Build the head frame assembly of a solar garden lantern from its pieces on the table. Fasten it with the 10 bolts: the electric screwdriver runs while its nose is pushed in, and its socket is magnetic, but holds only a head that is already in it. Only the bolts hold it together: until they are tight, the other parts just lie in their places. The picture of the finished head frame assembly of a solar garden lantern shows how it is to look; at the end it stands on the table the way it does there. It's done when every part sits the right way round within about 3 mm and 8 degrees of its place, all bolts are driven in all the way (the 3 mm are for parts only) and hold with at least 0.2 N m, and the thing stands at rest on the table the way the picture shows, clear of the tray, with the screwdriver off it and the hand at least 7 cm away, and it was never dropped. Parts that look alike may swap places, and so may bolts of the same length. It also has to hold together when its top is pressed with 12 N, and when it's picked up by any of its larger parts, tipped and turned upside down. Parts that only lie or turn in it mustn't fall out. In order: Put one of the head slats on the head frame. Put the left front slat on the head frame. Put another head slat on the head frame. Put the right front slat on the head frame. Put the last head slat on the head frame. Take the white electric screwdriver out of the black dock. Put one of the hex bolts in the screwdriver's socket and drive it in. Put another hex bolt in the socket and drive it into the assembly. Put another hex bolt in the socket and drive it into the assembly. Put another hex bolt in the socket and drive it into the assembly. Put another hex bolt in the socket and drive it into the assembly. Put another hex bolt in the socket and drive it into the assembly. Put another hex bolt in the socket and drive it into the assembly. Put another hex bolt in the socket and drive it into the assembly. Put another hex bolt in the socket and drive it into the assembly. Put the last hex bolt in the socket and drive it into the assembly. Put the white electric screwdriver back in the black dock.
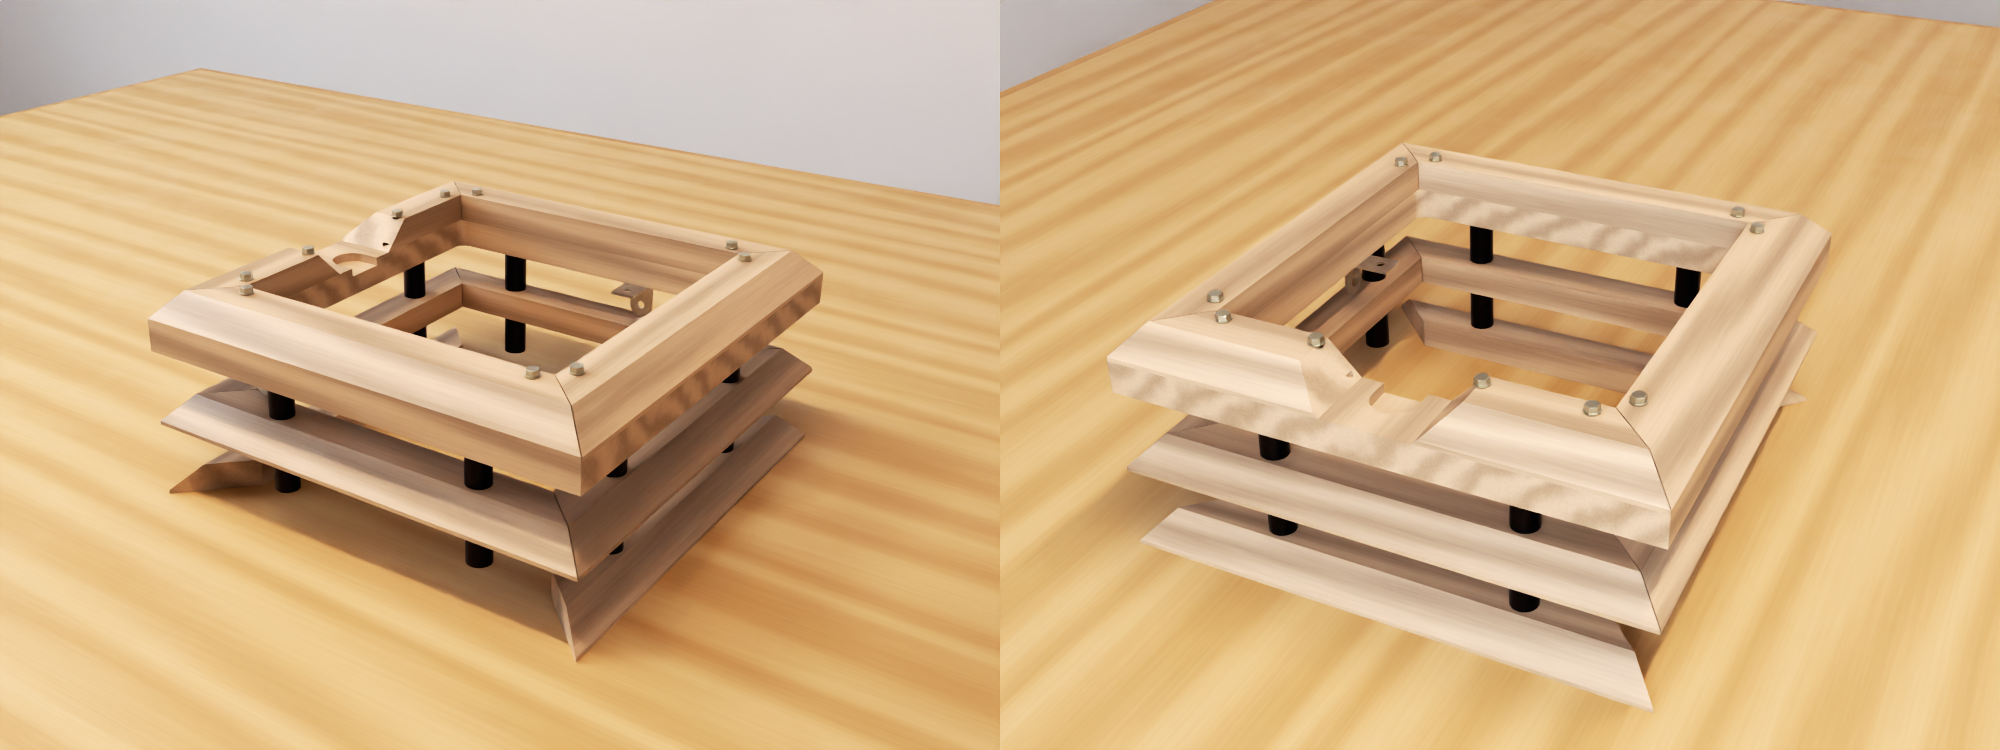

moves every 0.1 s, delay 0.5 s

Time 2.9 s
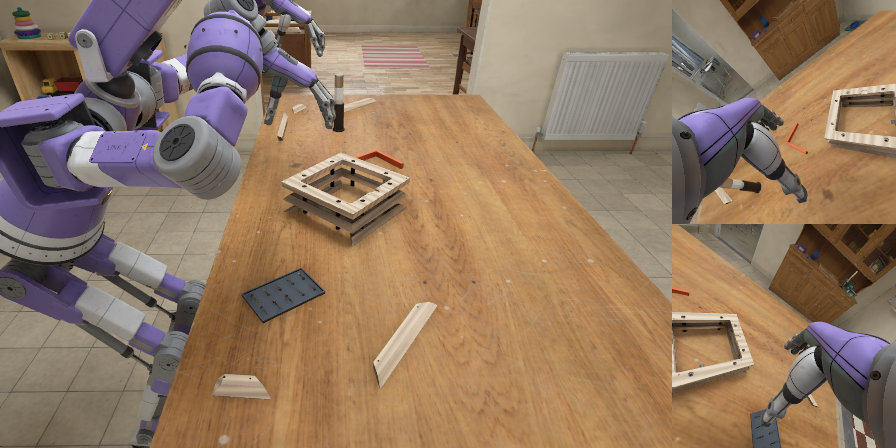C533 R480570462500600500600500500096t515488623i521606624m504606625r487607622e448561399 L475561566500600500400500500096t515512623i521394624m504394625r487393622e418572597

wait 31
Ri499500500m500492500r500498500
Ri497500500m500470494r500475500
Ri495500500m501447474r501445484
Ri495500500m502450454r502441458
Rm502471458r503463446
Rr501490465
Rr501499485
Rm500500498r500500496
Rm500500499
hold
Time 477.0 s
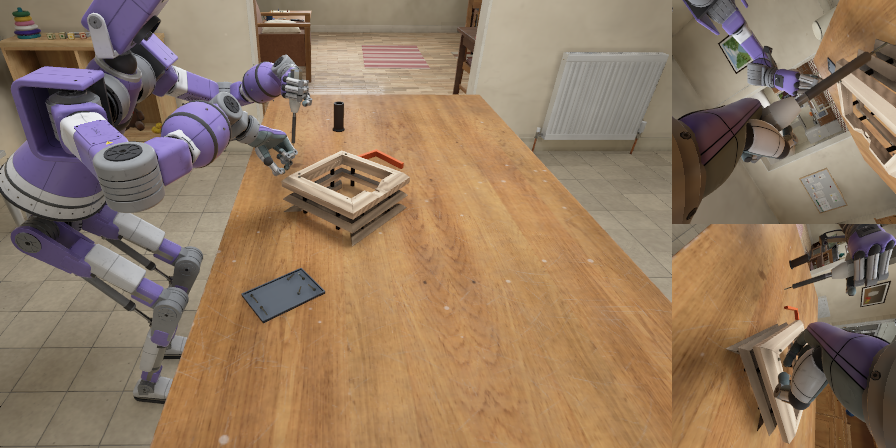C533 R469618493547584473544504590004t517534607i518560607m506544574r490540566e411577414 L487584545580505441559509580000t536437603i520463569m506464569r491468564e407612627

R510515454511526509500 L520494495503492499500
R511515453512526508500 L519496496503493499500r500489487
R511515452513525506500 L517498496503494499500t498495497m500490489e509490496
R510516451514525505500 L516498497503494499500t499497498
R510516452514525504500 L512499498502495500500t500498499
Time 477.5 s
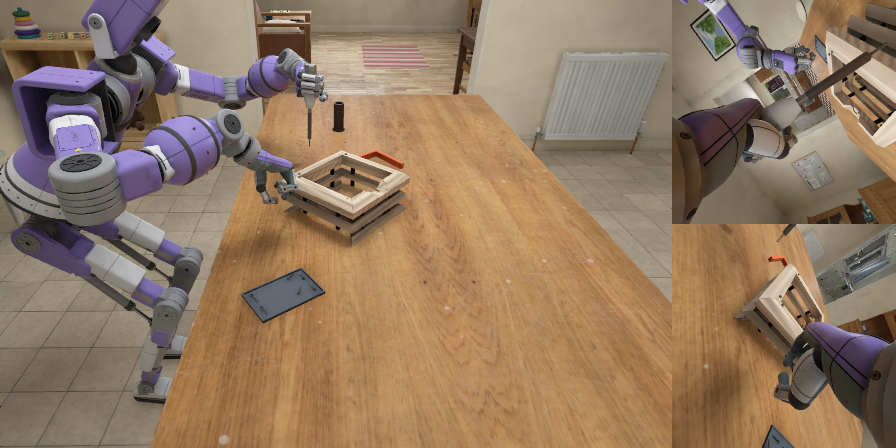C533 R468628467512596475582505558004t517534607i518560607m506544574r490540566e398578406 L500579543589506455545502589000t535436603i520463569m505464568r491468564e414606624

R510516451514526503500 L510500498502496500500
R509516453514526501500 L508501499502496500500m501490489
R509517454514525500500 L507500499501497500500
R508516459512522499500 L504501500r499489488
R507514465510519498500 L502503500501499501500t498497498
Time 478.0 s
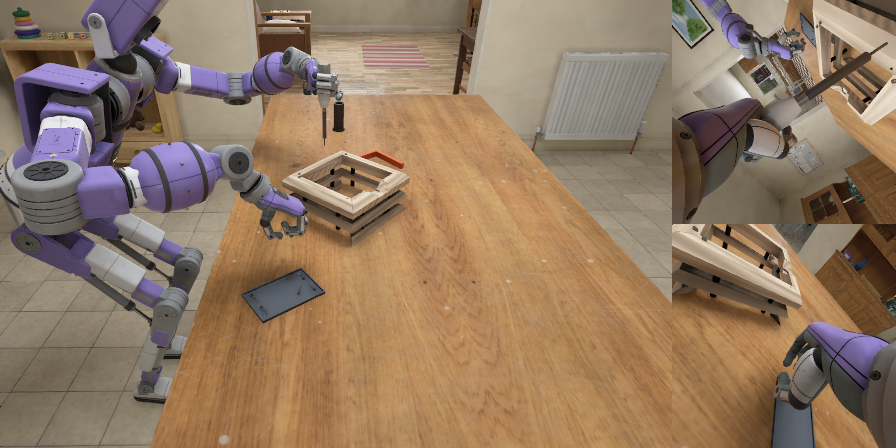C533 R473636442495600500599505516004t517534607i518560607m506544574r490540566e387579402 L509579541593506464536497593000t535436603i520463569m505464568r491468564e419602621

R505509475507514498500 L501503500
R503505485504508499500 L500501500t498496498
R501503493502504499500 L500501500t499497498m500490489
L500500500t499498499
Lr498489488
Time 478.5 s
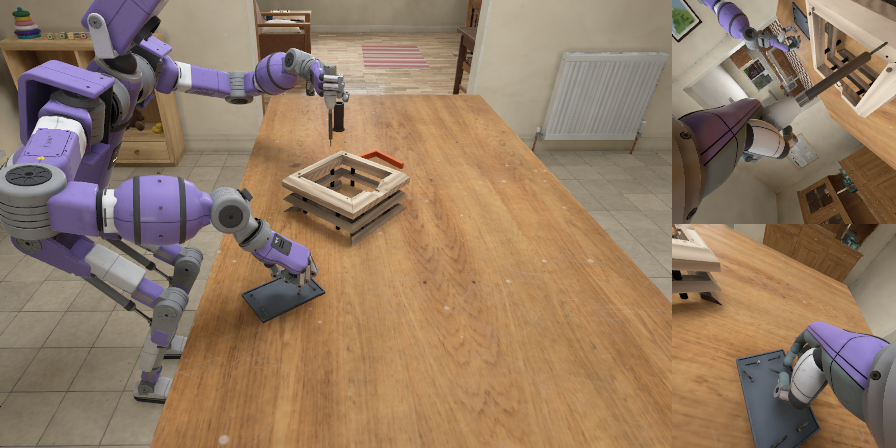C533 R477644423500597522598505479004t517534607i518560607m506544574r490540566e381579401 L511580541595506468532495595000t535436603i520463569m506464568r491468564e420601620

hold
hold
hold
Lt499497498m499490489
hold
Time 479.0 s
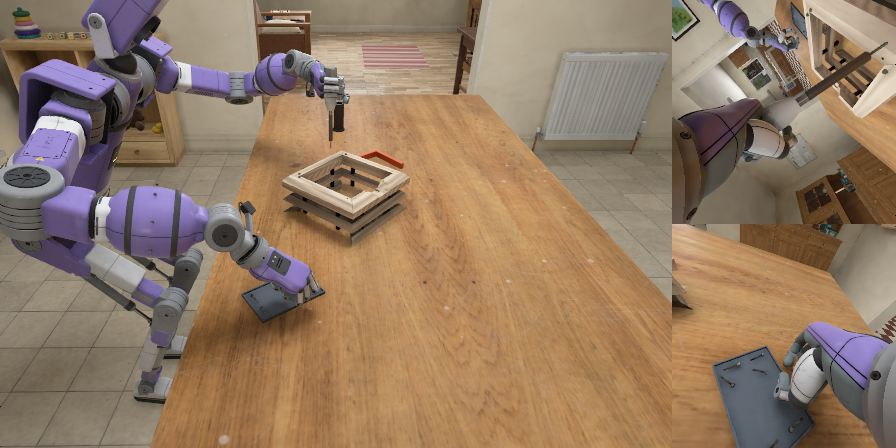C533 R477645419503596526596504471004t517534607i518560607m506544574r490540566e380580401 L511580541595506468532495595000t535436603i520463569m506464568r491468564e420601620

Lt499496498
hold
Lt498496498
Lm500490489
Lt498495497
Li501492489
Lr499489487
Lm501490489
Lt498495496
hold
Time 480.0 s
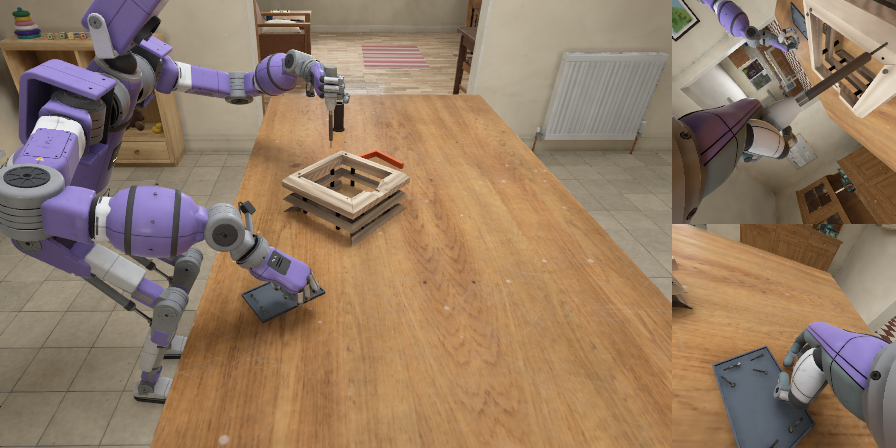C533 R477645419503596526596504471004t517534607i518560607m506544574r490540566e380580401 L511580541595506468532495595000t535436603i520463569m505464568r490468564e420601620

hold
Lt499495497
Lr500489487
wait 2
Lm500490489
hold
Lt498494497
L501500499r499489488
L504501496
L507502493
L510502491i502493488
L511502491
L510503491t498495497m499490489r498489487
L507503493t499498499
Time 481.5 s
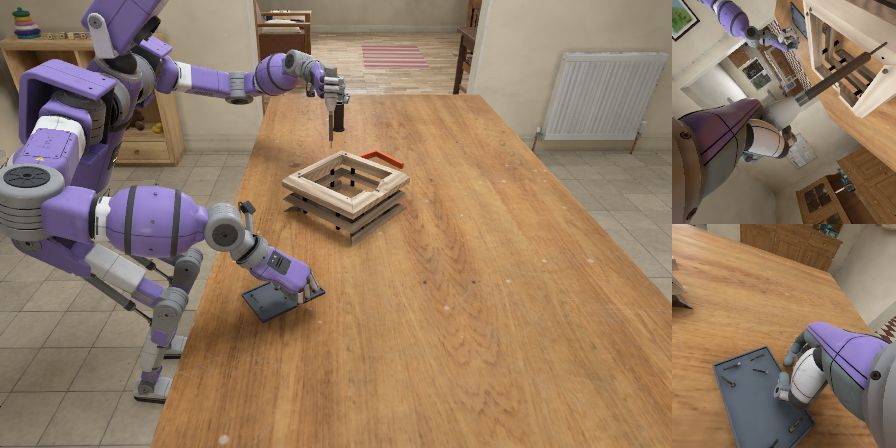C533 R477645419503596526596504471004t517534607i518560607m506544574r490540566e380580401 L512581540595506468532495595000t535435602i520463569m506464568r491468564e421602619

L504502496t500499499i501493488
L501502499
L500502500
L499502500m500490489
L500502500
